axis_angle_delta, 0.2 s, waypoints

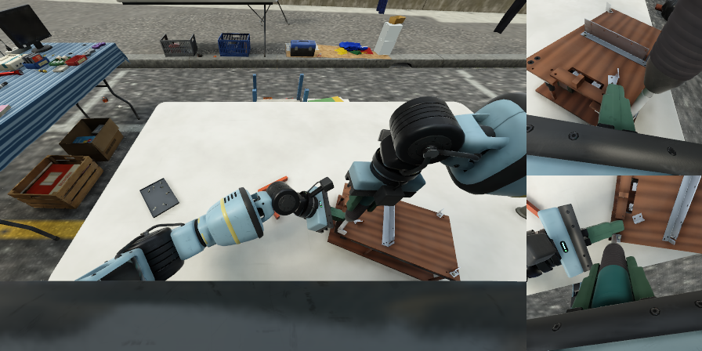R 367 -220 234, 1 -1 -100, -5 -100 0, 33. L 397 -233 112, -4 -89 -44, -100 5 0, 0. Base. Camera 157 0 608, 62 0 -78, 0 -100 0

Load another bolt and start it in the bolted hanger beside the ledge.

right position: 0.0 0.1 0.1; rotation: -0.29 -0.88 0.39 0.1; gripper: 0.0
left position: 0.0 0.1 0.0; rotation: -0.69 0.72 0.11 0.1
base: 0.0 0.0 0.0
